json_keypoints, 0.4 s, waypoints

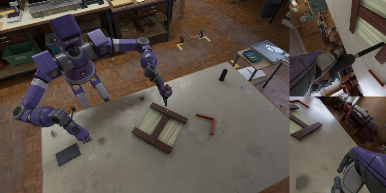R 556 -211 173, 0 0 -100, 94 34 0, 5, tips 18 33 106, 18 61 108, 6 44 74, -10 40 66. L 675 387 249, 67 66 -34, -67 73 10, 0, tips 66 -96 78, 21 -30 73, 5 -26 65, -11 -25 60. Base. Camera 1135 -140 1119, -52 33 -79, 59 80 -5
{"right": {"points": [556.8, -210.8, 292.8, 544.8, -215.4, 172.9, 568.0, -207.0, 172.8], "thumb": [17.6, 32.8, 106.2], "index": [18.1, 61.4, 107.8], "middle": [6.4, 43.6, 74.3], "ring": [-10.0, 40.2, 65.7]}, "left": {"points": [594.8, 307.3, 289.5, 668.4, 394.1, 250.1, 681.9, 379.5, 248.0], "thumb": [65.6, -95.8, 78.2], "index": [21.3, -29.7, 72.8], "middle": [5.0, -25.6, 65.2], "ring": [-10.9, -24.6, 59.7]}, "base": [0.0, 0.0, 0.000]}

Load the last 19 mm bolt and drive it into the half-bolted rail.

{"right": {"points": [556.4, -211.0, 292.7, 544.6, -215.5, 172.8, 567.6, -207.2, 172.7], "thumb": [17.7, 32.9, 106.2], "index": [18.1, 61.3, 107.7], "middle": [6.4, 43.7, 74.5], "ring": [-9.9, 40.2, 65.8]}, "left": {"points": [544.8, 173.2, 336.8, 635.9, 241.2, 297.3, 645.8, 223.9, 295.3], "thumb": [64.5, -95.6, 79.4], "index": [21.3, -29.6, 68.8], "middle": [5.2, -29.0, 61.5], "ring": [-11.0, -27.8, 55.0]}}
